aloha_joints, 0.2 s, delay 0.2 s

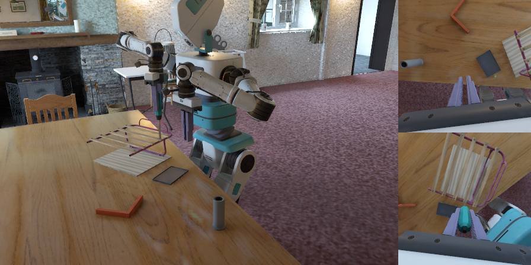R joints 120 16 -94 109 -61 85 -29, 327 -6 1036, 0 0 -100, -87 -50 0, 28. L joints 74 63 -53 121 -85 113 -123, 371 290 989, 0 0 -100, 0 -100 0, 12. Torso joints 334. Base. Camera 1086 1335 1477, -56 -76 -35, -80 60 -2
[1.291, 1.095, -0.923, 2.108, -1.476, 1.978, -2.148, 0.09, 2.092, 0.274, -1.636, 1.900, -1.073, 1.492, -0.503, 0.22, 0.334, 0.000, 0.000, 0.000]

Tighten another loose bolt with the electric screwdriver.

[1.291, 1.094, -0.924, 2.107, -1.477, 1.978, -2.149, 0.09, 2.085, 0.274, -1.640, 1.905, -1.080, 1.485, -0.500, 0.00, 0.334, 0.000, 0.000, 0.000]
